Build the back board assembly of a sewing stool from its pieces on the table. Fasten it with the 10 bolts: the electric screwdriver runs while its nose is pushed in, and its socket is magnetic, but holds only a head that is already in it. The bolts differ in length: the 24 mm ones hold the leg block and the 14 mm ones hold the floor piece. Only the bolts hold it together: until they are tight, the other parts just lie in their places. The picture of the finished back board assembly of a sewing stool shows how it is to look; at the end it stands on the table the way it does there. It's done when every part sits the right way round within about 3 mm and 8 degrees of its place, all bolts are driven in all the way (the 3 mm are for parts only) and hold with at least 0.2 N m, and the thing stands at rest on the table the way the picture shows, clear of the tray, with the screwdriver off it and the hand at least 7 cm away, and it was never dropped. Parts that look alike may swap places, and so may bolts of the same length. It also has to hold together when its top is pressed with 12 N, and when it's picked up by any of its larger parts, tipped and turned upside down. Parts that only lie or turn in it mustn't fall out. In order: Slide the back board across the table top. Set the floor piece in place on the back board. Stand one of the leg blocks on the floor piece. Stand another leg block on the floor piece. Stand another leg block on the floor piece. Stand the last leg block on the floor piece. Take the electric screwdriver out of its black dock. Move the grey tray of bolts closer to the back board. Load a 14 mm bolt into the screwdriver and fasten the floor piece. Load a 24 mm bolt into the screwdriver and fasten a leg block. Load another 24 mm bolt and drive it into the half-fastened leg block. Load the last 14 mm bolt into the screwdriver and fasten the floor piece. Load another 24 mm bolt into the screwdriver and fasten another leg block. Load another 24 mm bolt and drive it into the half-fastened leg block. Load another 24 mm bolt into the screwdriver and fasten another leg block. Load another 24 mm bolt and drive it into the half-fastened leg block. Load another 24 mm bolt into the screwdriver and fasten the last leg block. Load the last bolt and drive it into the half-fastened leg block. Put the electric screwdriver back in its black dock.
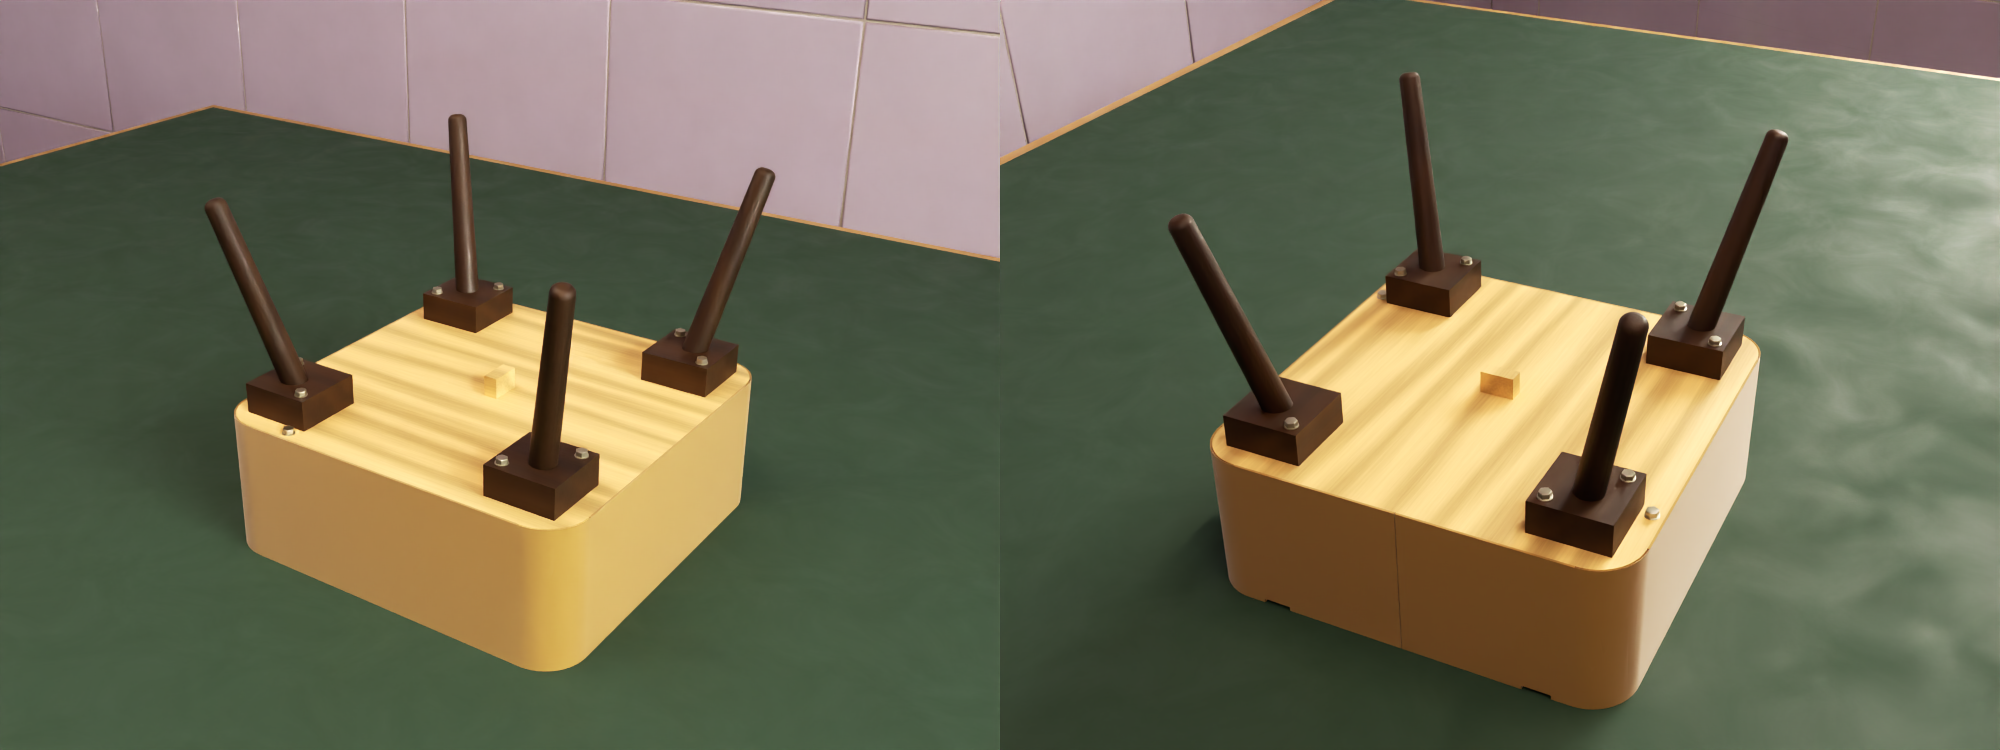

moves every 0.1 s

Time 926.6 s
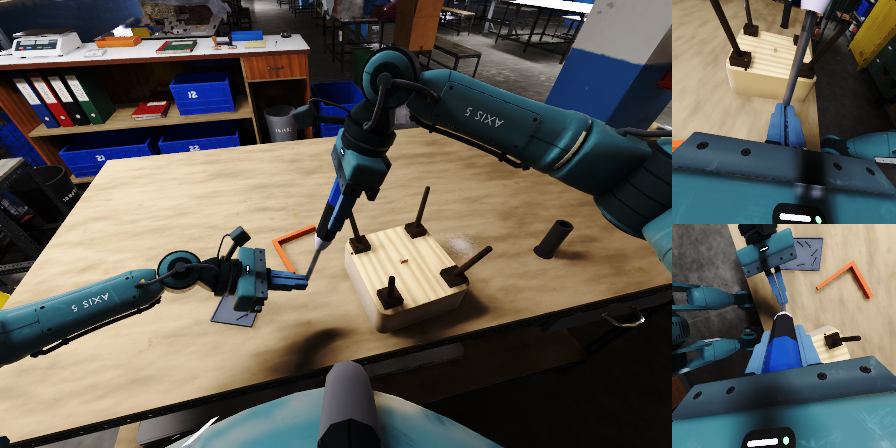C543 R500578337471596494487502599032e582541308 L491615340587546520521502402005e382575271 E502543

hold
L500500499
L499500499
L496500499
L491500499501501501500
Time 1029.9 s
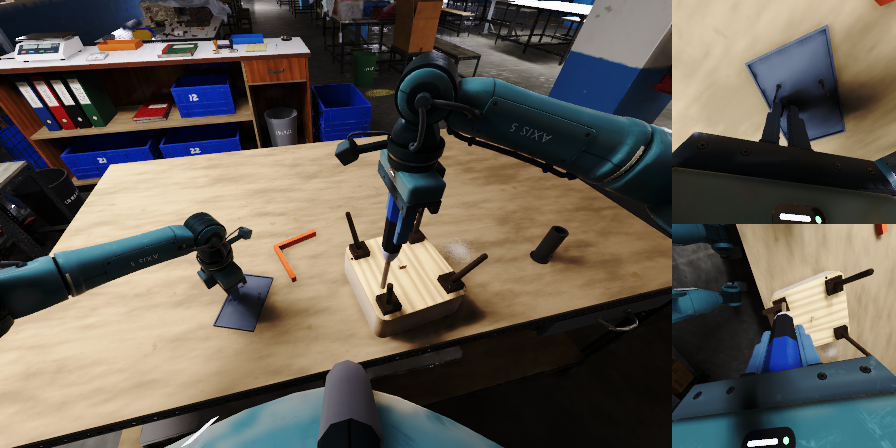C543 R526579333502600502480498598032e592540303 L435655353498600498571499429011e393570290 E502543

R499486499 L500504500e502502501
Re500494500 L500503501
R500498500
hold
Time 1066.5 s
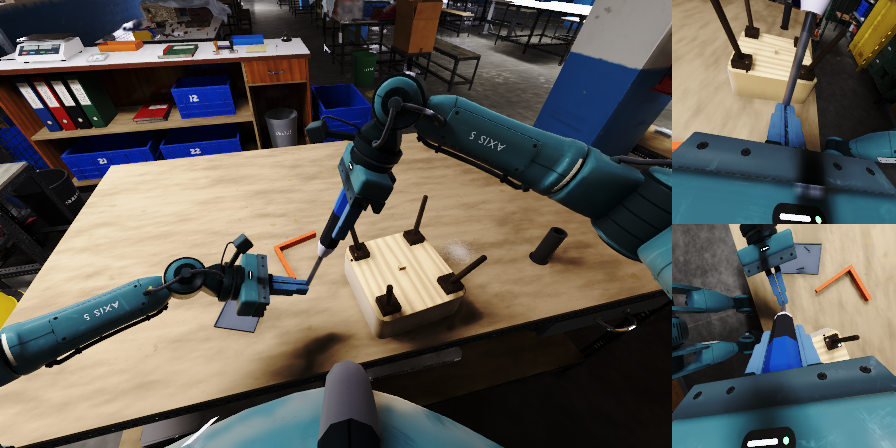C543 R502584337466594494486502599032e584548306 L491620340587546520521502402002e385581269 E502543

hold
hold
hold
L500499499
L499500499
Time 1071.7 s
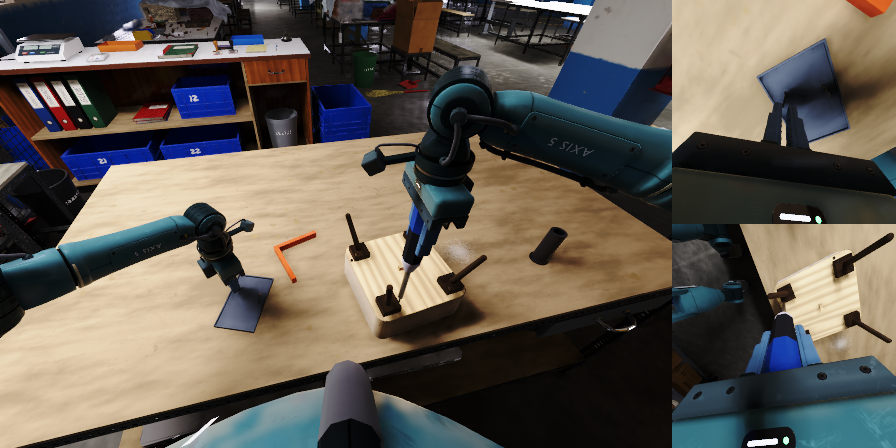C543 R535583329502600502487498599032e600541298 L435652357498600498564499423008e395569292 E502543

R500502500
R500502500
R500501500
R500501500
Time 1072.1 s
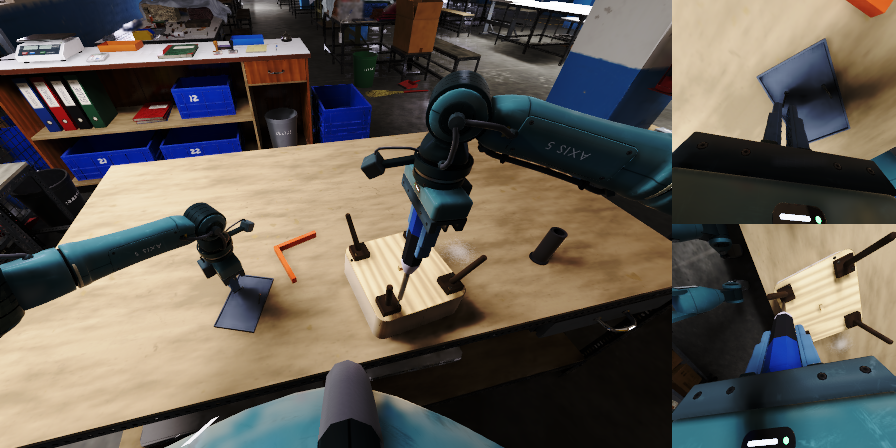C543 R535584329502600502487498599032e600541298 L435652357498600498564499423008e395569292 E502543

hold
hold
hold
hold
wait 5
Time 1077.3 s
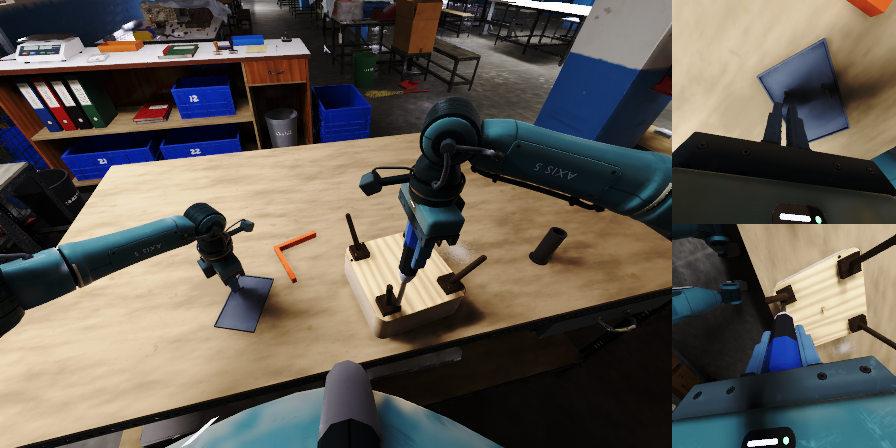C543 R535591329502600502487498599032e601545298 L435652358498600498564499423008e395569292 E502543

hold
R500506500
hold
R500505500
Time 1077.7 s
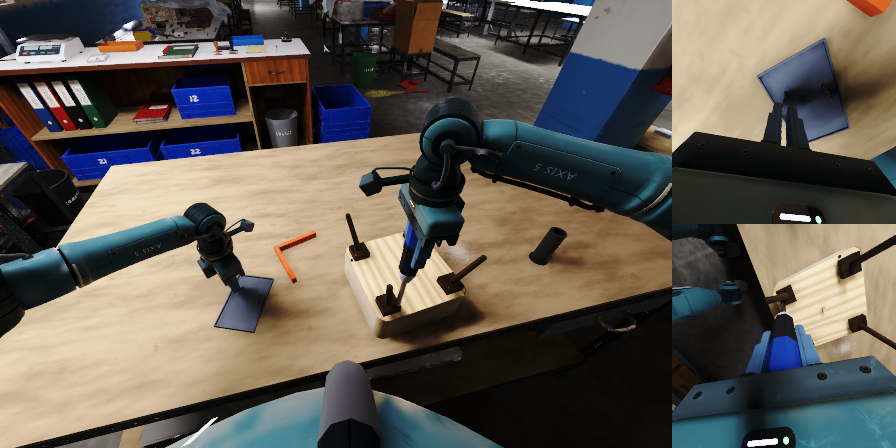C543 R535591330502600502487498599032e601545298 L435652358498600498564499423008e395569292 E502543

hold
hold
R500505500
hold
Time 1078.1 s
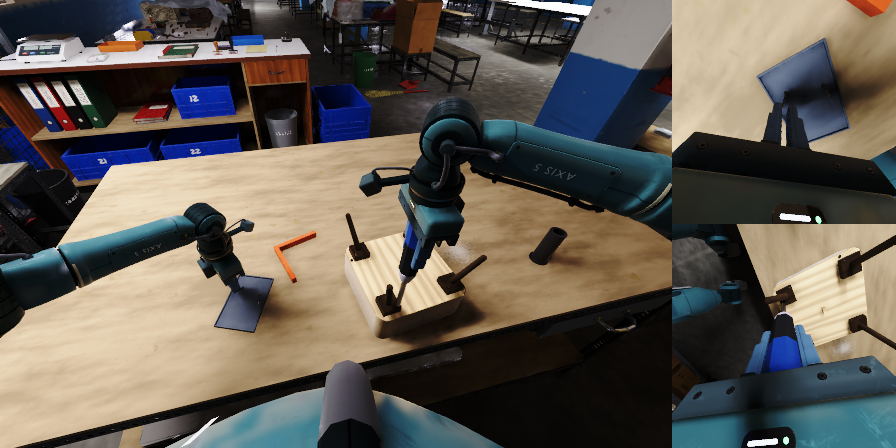C543 R535591329502600502487498599032e601545298 L435652358498600498564499423008e395569292 E502543

R500505500
hold
R500505500
hold
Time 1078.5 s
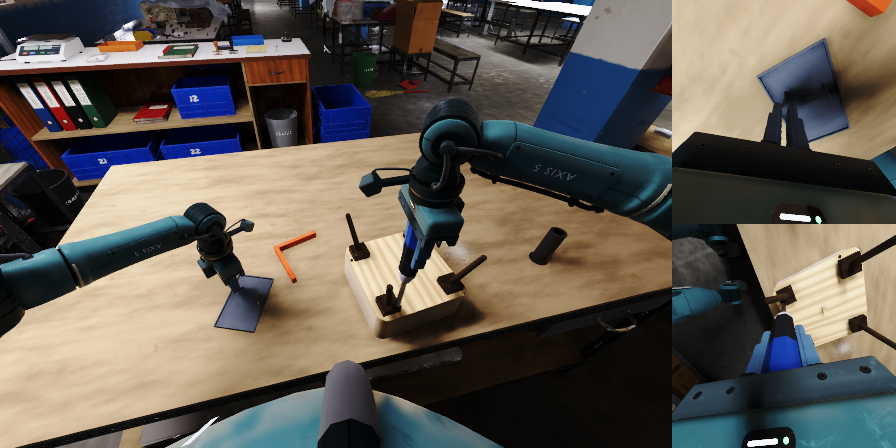C543 R535591329503600502487498599032e601545298 L435652358498600498564499423008e395569292 E502543

R500506500
hold
R500505500
hold
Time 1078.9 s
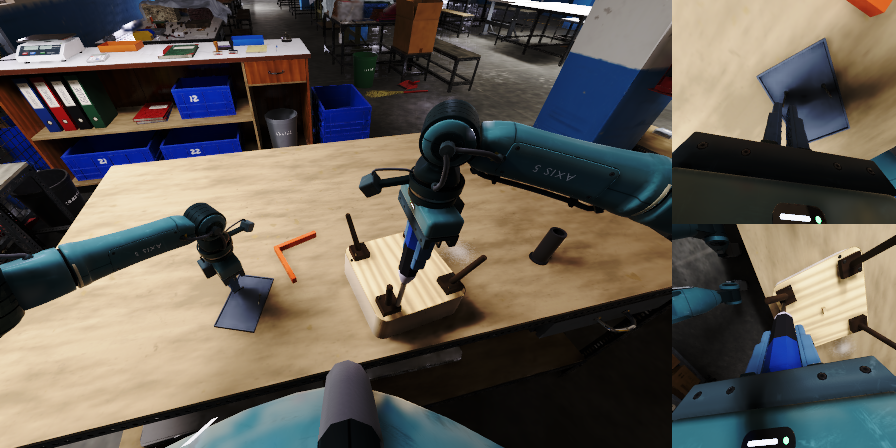C543 R535591329503600502487498599032e601545298 L435652358498600498564499423008e395569292 E502543

hold
R500505500
hold
hold
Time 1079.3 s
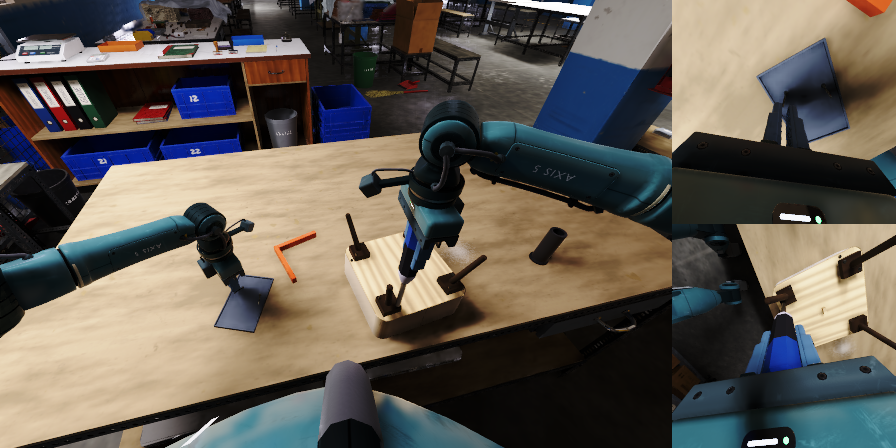C543 R535591329503600502487498599032e601545298 L435652358498600498564499423008e395569292 E502543

R500505500
hold
R500505500
hold
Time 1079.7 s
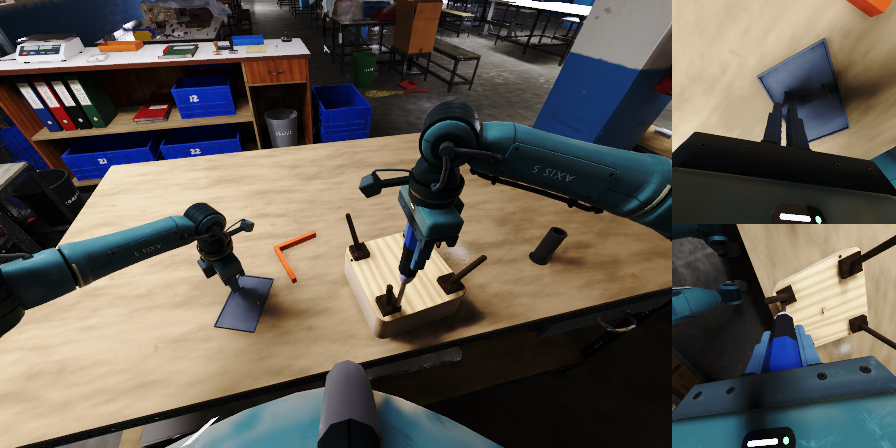C543 R535592329503600502487498599032e601545298 L435652358498600498564499423008e395569292 E502543

hold
R500505500
hold
R500506500
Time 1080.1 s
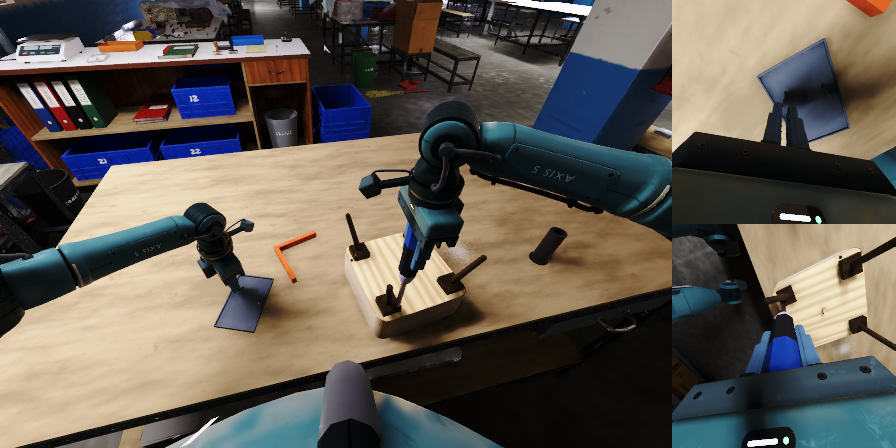C543 R535592330503600502486498599032e601545298 L435652358498600498564499423008e395569292 E502543

hold
R500505500
hold
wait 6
Re497527498
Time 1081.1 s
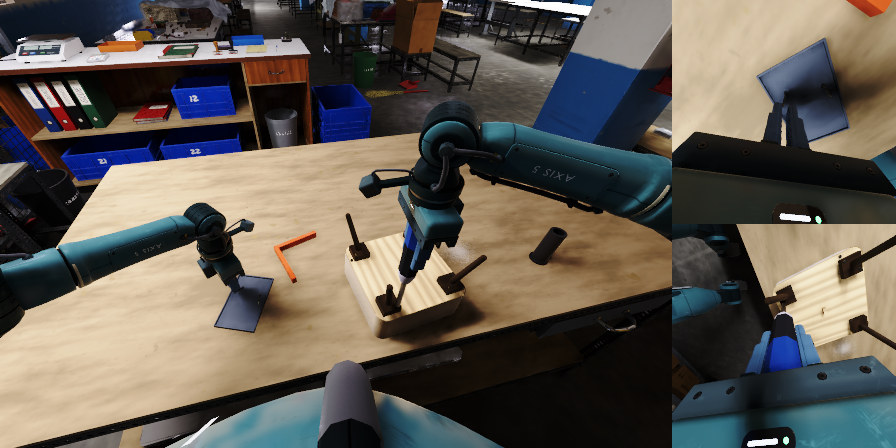C543 R535592329503600502487498599032e601545298 L435652358498600498564499423008e395569292 E502543

hold
hold
hold
hold
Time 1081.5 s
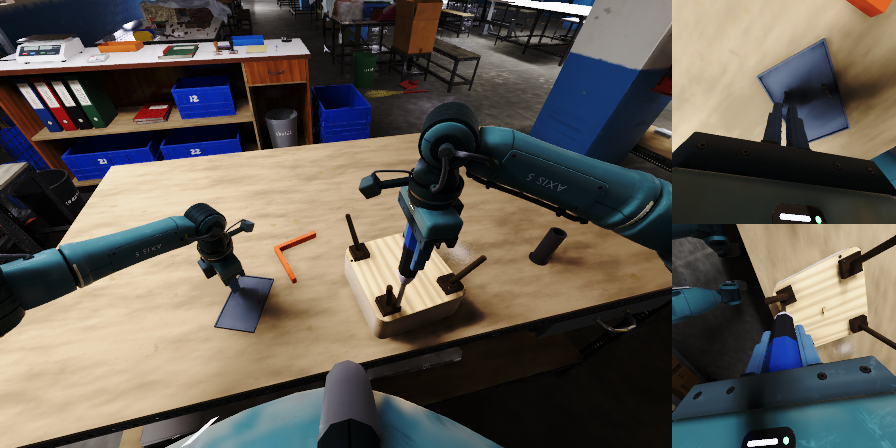C543 R535592329503600502487498599032e600552298 L435653358498600498564499423008e395569292 E502543

hold
hold
hold
hold
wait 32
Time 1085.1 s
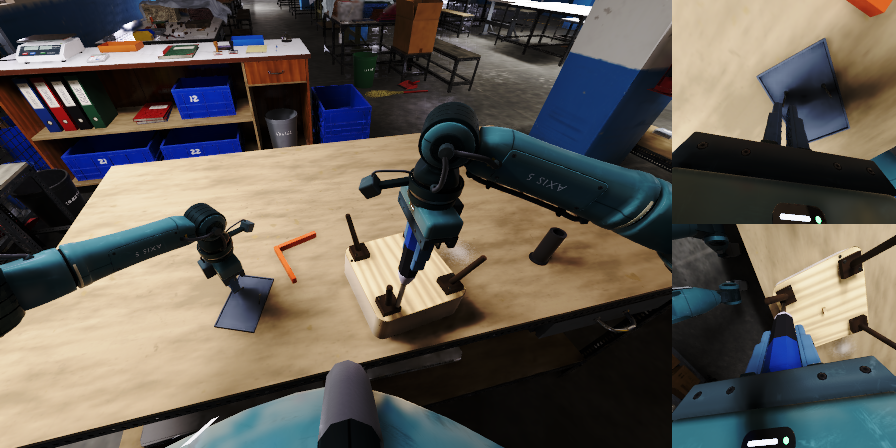C543 R535592329503600502487498599032e600552298 L435653358498600498564499423008e395569292 E502543

hold
hold
hold
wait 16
R500503500500497500500
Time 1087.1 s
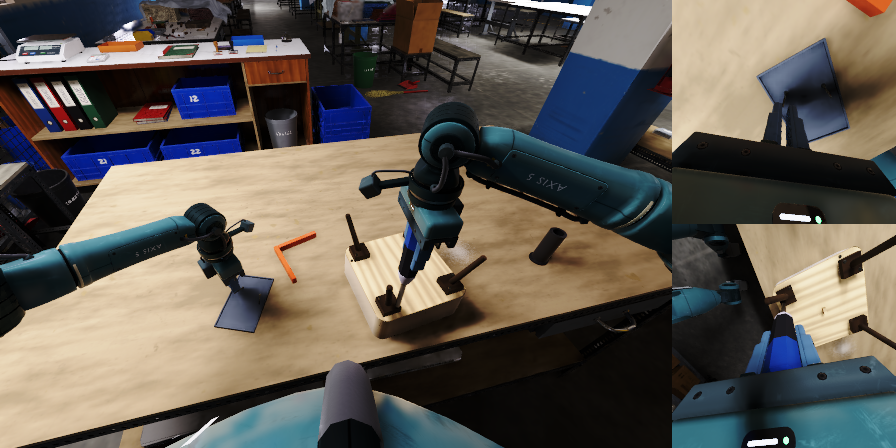C543 R535592329503600502486498599032e600552298 L435653358498600498564499423008e395569292 E502543

R500499500500493500500e503493500
R501483500500494501500e503479501 Le500497502
R501465499e503466502
R500463499 Le501498501
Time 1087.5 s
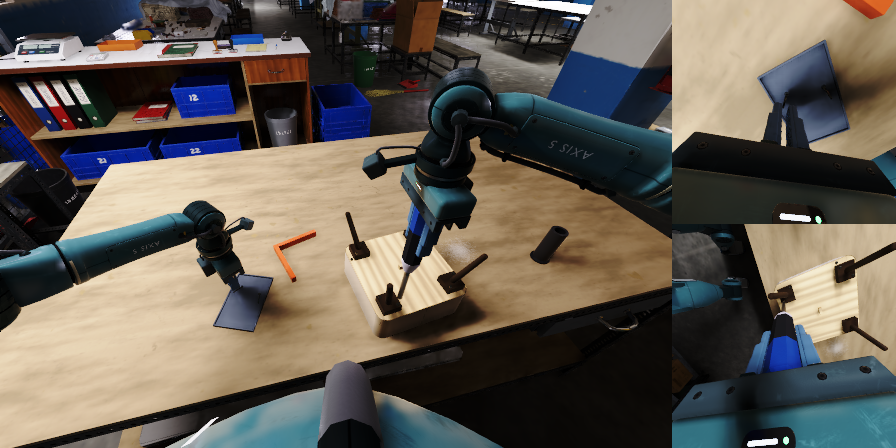C543 R535580329501600503480498598031e600541298 L435651357498600498564499423008e394567292 E502543

R499476499
R499489500
R500498500
hold
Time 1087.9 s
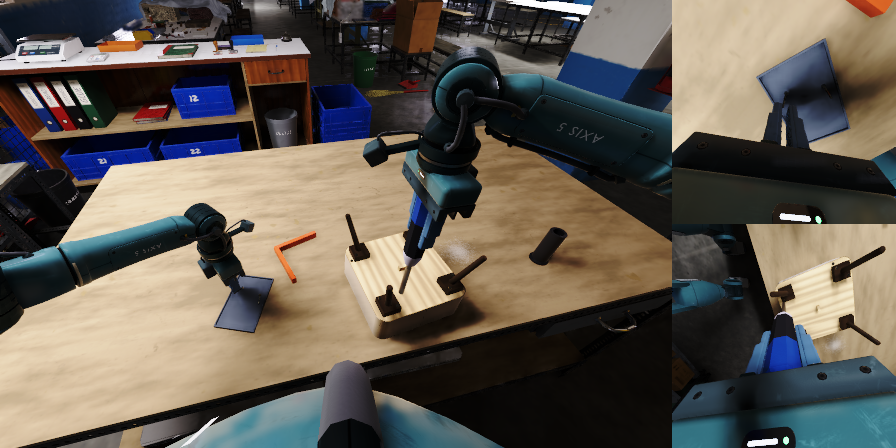C543 R534578329502600502480498598032e600538299 L435653358498600498564499423008e395569292 E502543

hold
L500500500500500500503
L504503503
L509508507
L508510507
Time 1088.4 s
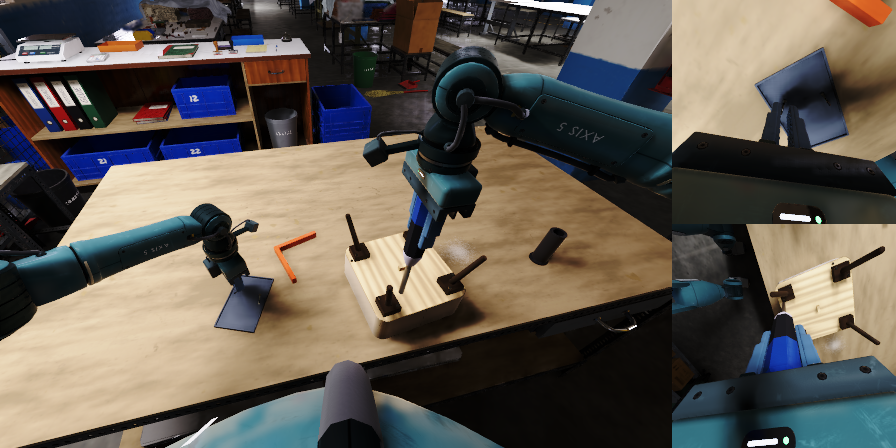C543 R534578329502600502480498598032e600538299 L437655359498600498564499423011e397570294 E502543

L503509504
L500508501500499500500
L500506500
L500504500
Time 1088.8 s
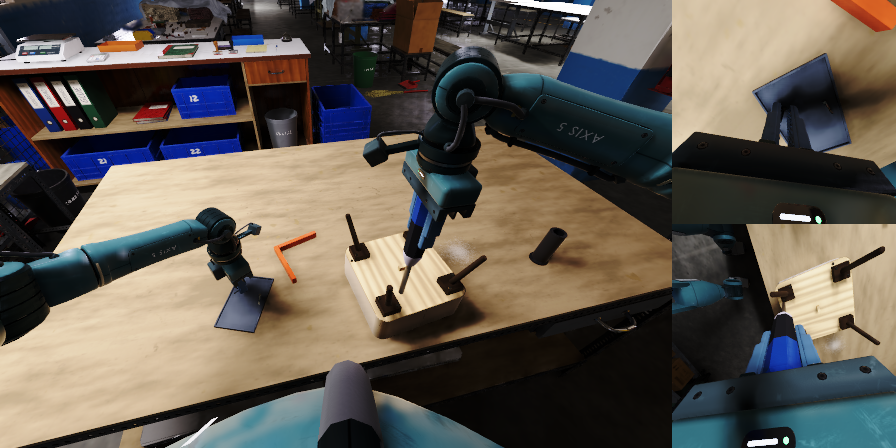C543 R534578329502600502480498598032e600538299 L438658360498600497565499424011e399571294 E502543

L500504500
hold
hold
L500501500500500500497
L500501500500500500508
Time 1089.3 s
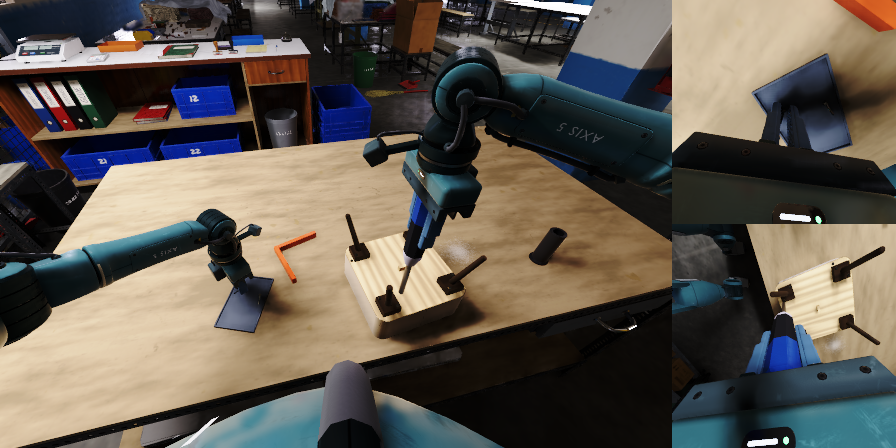C543 R534578329502600502480498598032e600538299 L438658360498600498565499424010e400572295 E502543

hold
L500501500500500500497
hold
L500500500
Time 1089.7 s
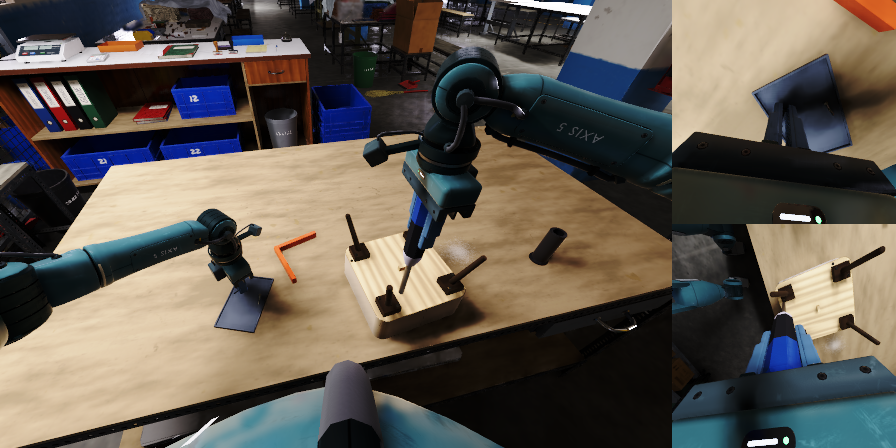C543 R534578329502600502480498598032e600538299 L438658360498600497565499424006e400572295 E502543

hold
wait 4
L500500499500496500500
L500499499500489500500
L500499498500484500500
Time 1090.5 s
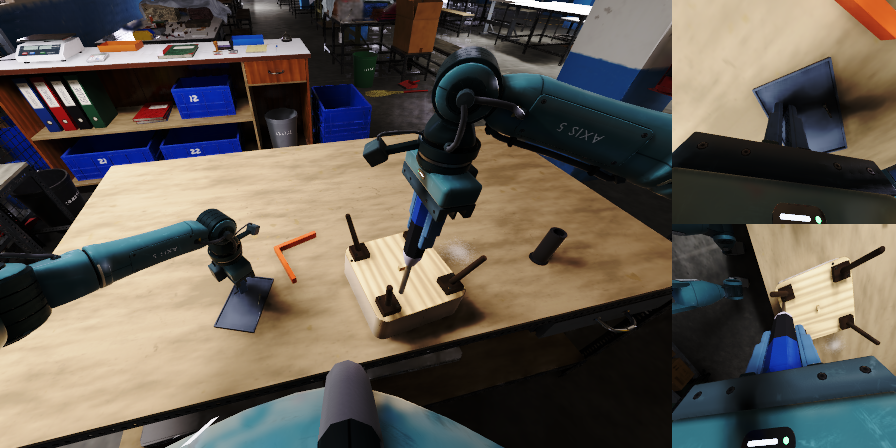C543 R534578329502600502480498598032e600538299 L437658359499600497573499432006e400572294 E502543

L500500498500482500505
L500501498500484500500
L500500498500487500500
L500500498500491500500
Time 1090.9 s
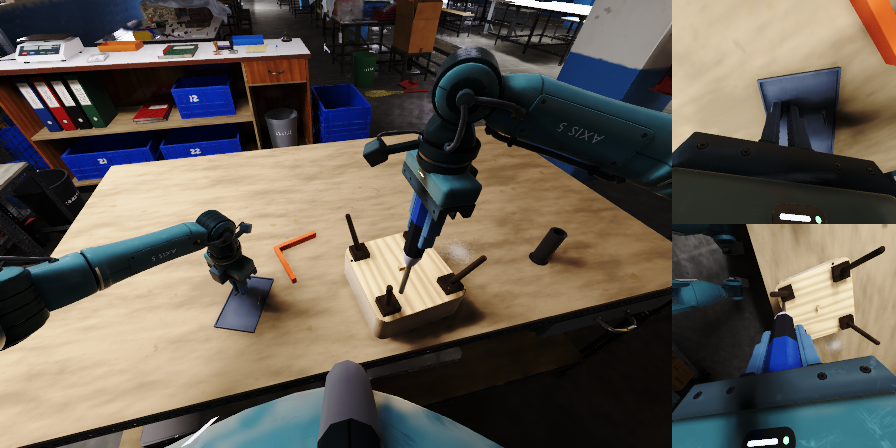C543 R534578329502600502480498598032e600538298 L436658358499600497586499449011e399572294 E502543

hold
L501497500
L500492500
L498488496
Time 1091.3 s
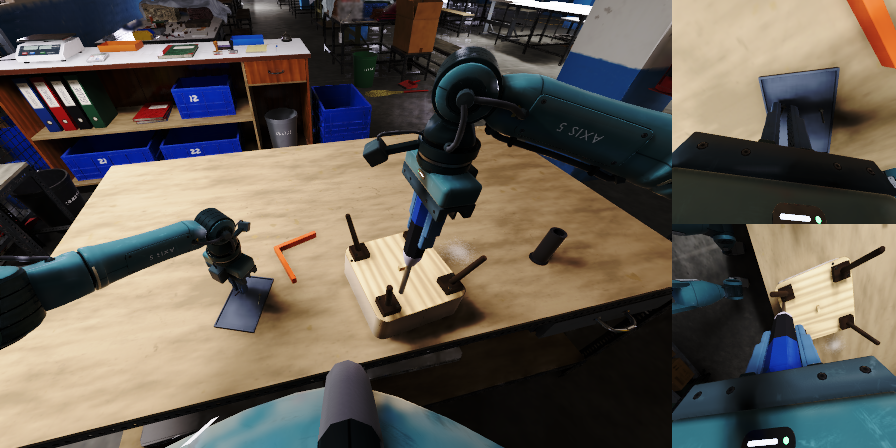C543 R534579329502600502480498598032e600538298 L435656357499600497587499451011e399572293 E502543

L495486490
L495489491500500501500
L497495496
hold
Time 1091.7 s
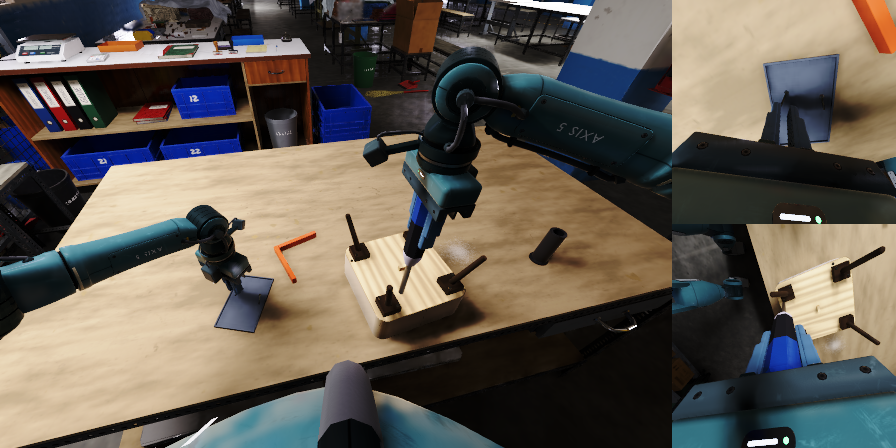C543 R534579329502600502480498598032e600538299 L434652355498600497587500451011e395570291 E502543

hold
hold
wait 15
L500501500500502500497
L501506502500509500508
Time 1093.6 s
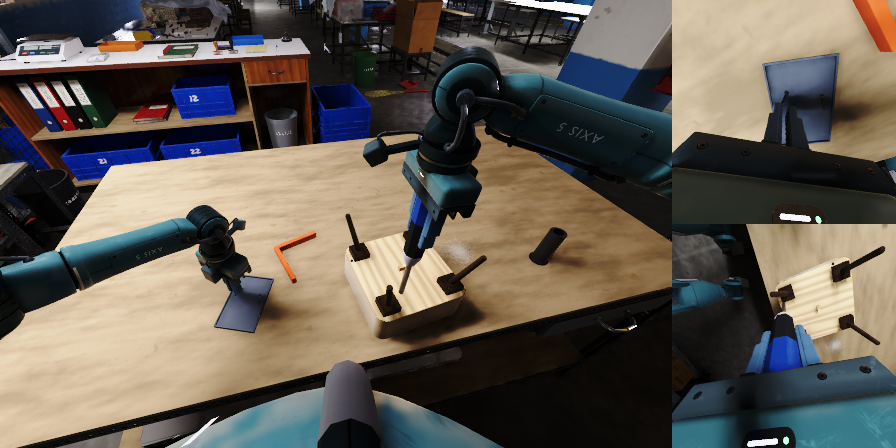C543 R534578329502600502480498598032e600538299 L434653355498600497586500448008e395570291 E502543

L502510504500513500500
L501510503500508500500
L500508501
L500507500
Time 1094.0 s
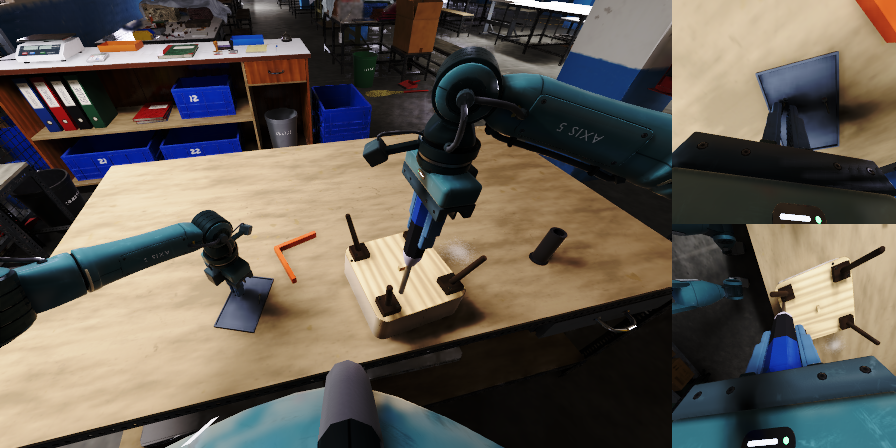C543 R534578329502600502480498598032e600538299 L435657356498600497580500440009e397571292 E502543

L500505500
L500504500500500500503
L500503500500500500503
L500502500500500500497
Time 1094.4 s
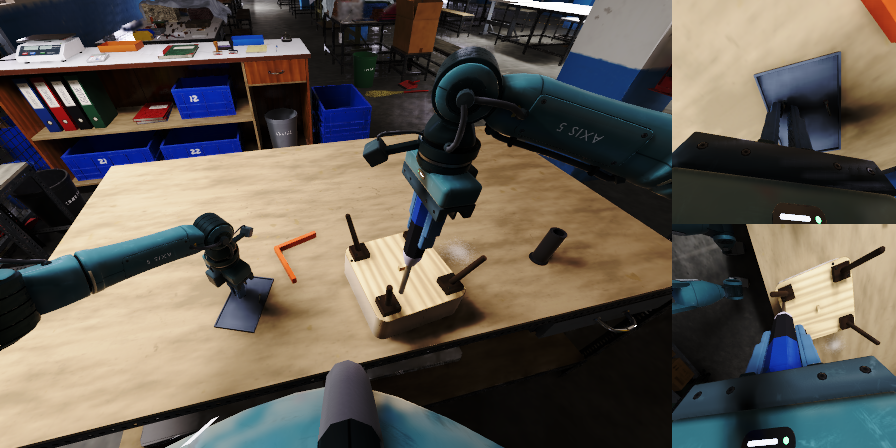C543 R534578329502600502480498598032e600538299 L435659356498600497580500440012e398572293 E502543

hold
L499502500500500500497
hold
hold
hold
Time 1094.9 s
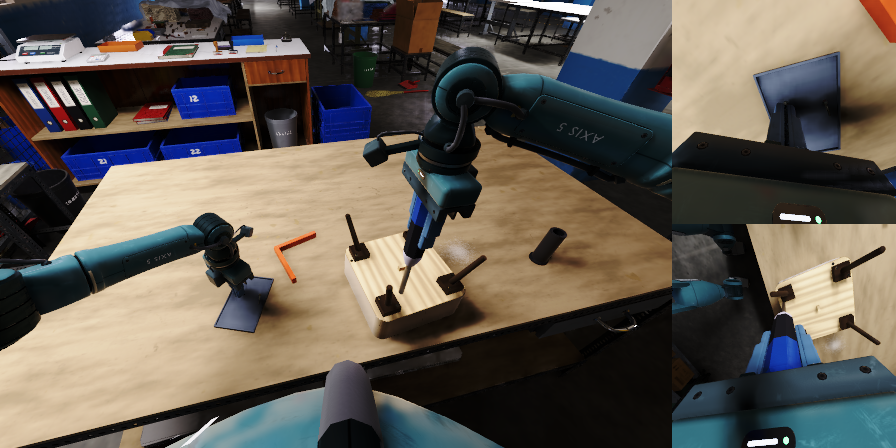C543 R534579329502600502480498598032e600538299 L435658356498600497580500440002e397572293 E502543

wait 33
R500499501 L499501499
R501497504 L499498499
R501495508 L500492499
R499495515500500501500 L502483500501501499500
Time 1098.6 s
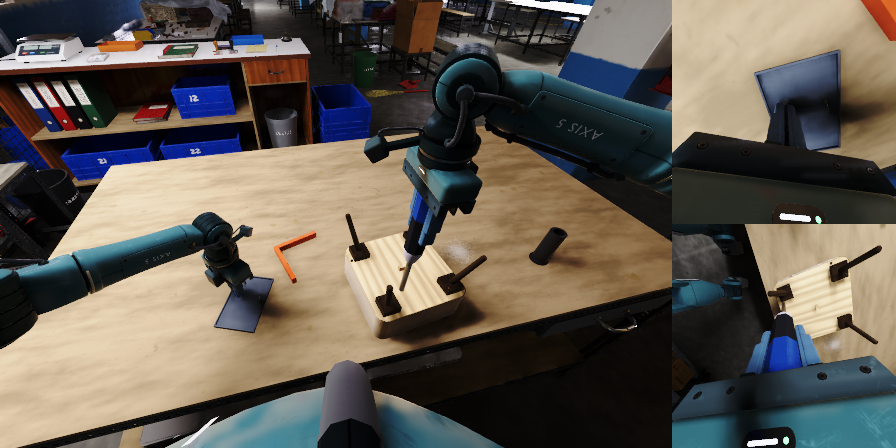C543 R535578331501600502480498598032e600538299 L435657356498600497580500440002e397571292 E502543

R495497520499501503500 L505477499501502496500
R483501520499501507500 L512476495502505491500
R469506515498502510500 L520478491505510485500
R457509505497502513500 L531482487508515479500
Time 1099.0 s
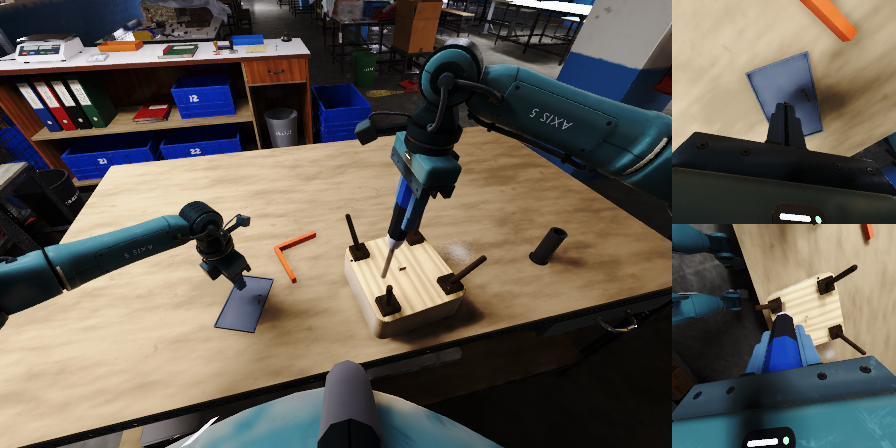C543 R527579339492600500482499598032e594540302 L442647354511599501574492433002e391568289 E502543

R449511497496503515500 L540485484511518474500
R450509495496503515500 L544485483514518471500
R456506496497502513500 L545485483516518470500
R468504497498502509500 L544485482519517470500
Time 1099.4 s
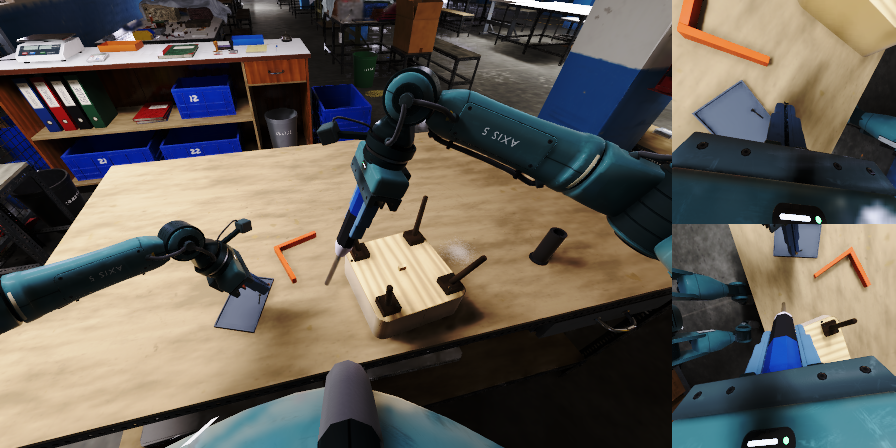C543 R507584338471596495486501599032e586547306 L465639348552585511547483413002e384571279 E502543

R481502498499501506500 L542485482520515471500
R492500498 L538485483520513474500
R498499499 L533486486518510478500
L524490490513506485500
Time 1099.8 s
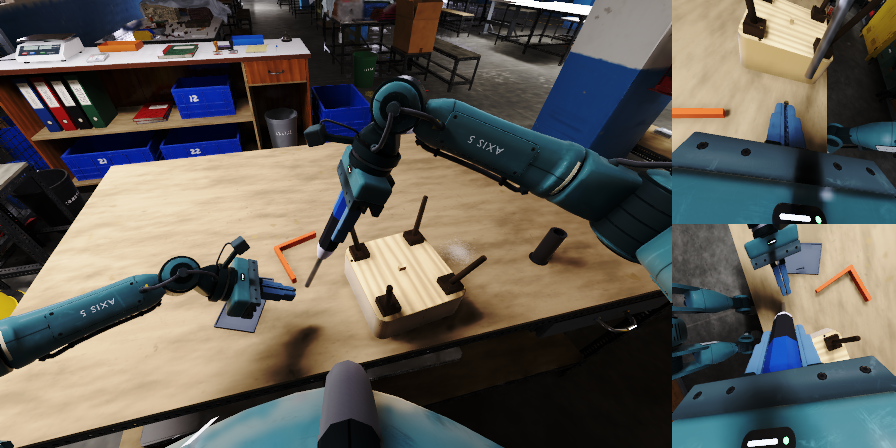C543 R501585337466594494486501599032e584549306 L484629342582554518524496403002e384580269 E502543

L515494494509503490500
L507497497
hold
R500499500499500501500
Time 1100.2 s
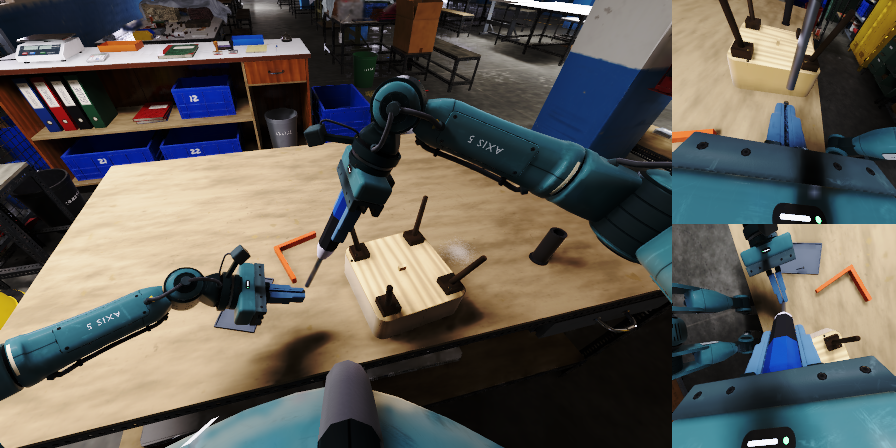C543 R501584337467594494486501599032e584549306 L488626340587545520522502402002e385583267 E502543

hold
hold
hold
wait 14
L501497500
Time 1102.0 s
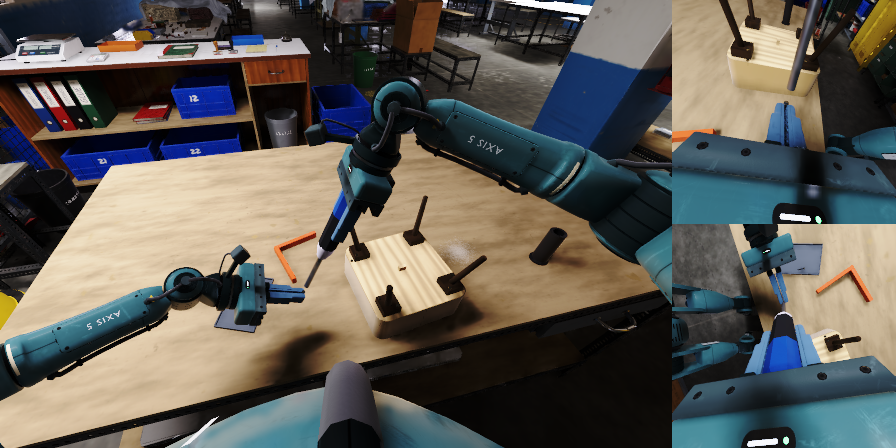C543 R501585337466594494486502599032e584549306 L488626340587545520522502402002e385583267 E502543

L503493500
L503492500
L503493500
L503493500
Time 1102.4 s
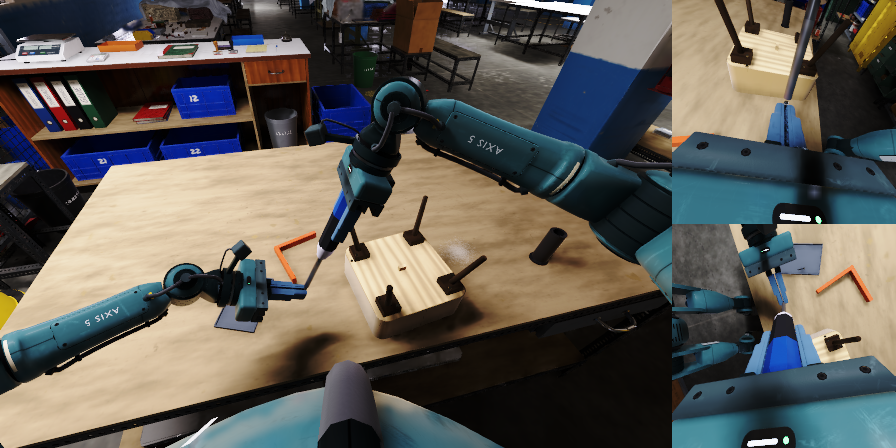C543 R501585337466594494486502599032e584549306 L490623340587545520522502402002e385582268 E502543

L502494500
L501496500
L502495500
L503494500
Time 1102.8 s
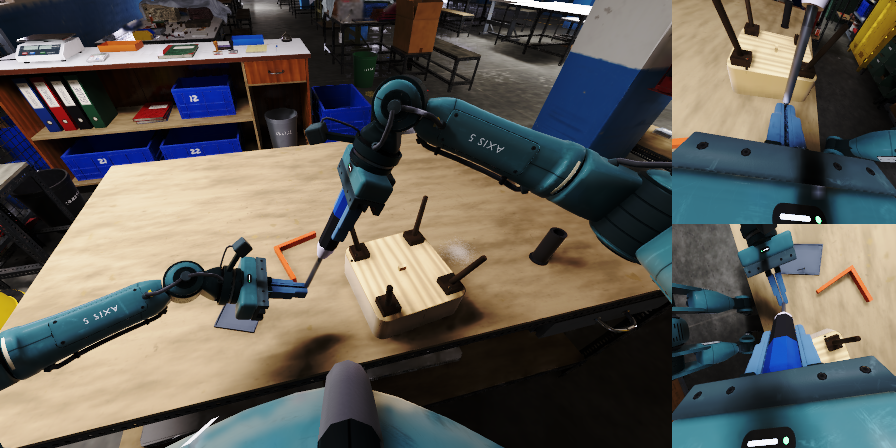C543 R501584337466594493486502599032e584549306 L490621340586546520522501402002e385581268 E502543

L504492500
L503493501
L503495501
L502496502
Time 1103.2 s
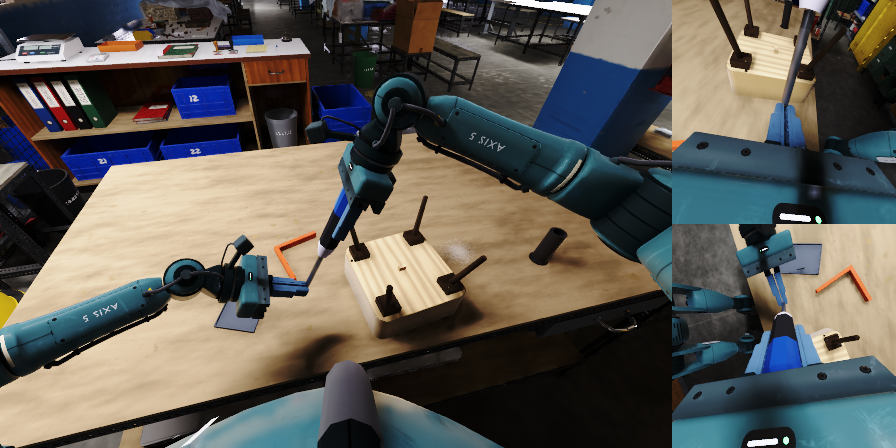C543 R502584337466594494486502599032e584548306 L491620340586546520522501402002e384581269 E502543

L502495502
R499503498500500500500
L501495501
R499503499 L501494500501500498497
